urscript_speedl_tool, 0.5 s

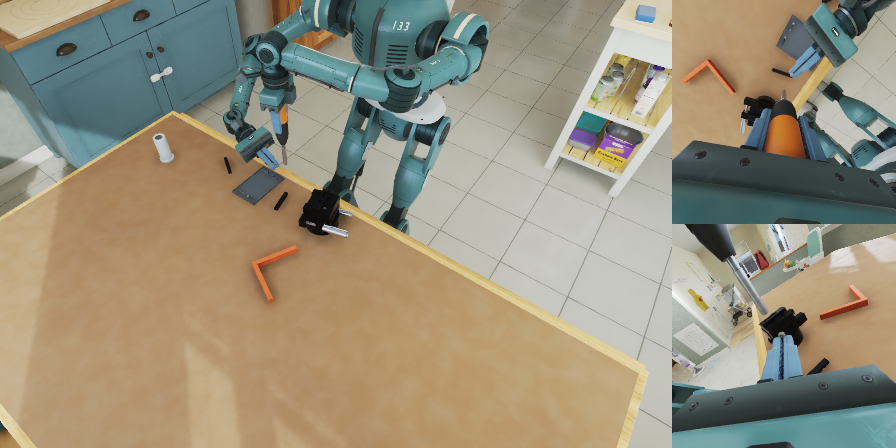R -184 891 964, 64 17 -75, -76 24 -60, 3. L -143 715 931, 0 100 0, 30 0 95, 35. Base. Camera 1019, 0 77 64, 100 0 0

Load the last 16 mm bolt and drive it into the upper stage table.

speedl(in_tool([0.023, -0.011, 0.047, 0.08, 0.23, -0.42]), a=5) # right
rq_move(254) # right
speedl(in_tool([0.000, 0.000, 0.000, 0.00, 0.00, 0.00]), a=5) # left
rq_move(195) # left
set_base([0.000, 0.000, 0.000])
